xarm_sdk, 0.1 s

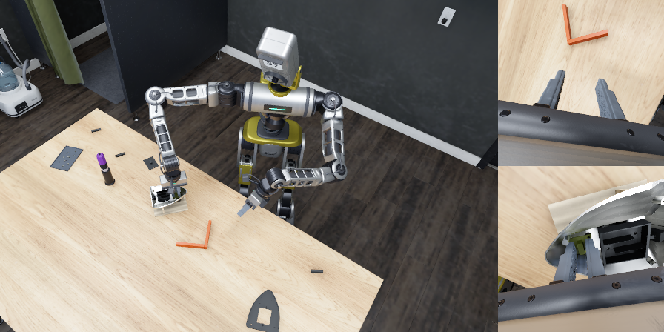R 349 -413 822, 0 0 -100, 37 -93 0, 15. L 492 -97 965, 18 -52 -84, -87 31 -38, 47. Base. Camera 1323 -62 2222, -64 -2 -76, -9 99 5
right.set_servo_cartesian([349.3, -412.8, 822.5, -179.8, 0.0, 21.6])
right.set_gripper_position(118)
left.set_servo_cartesian([491.9, -97.2, 964.6, -155.8, -23.2, -119.8])
left.set_gripper_position(361)
base.move(0.0, 0.0, 0.0)

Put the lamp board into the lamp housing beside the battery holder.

right.set_servo_cartesian([349.3, -412.8, 825.5, -179.8, 0.0, 21.6])
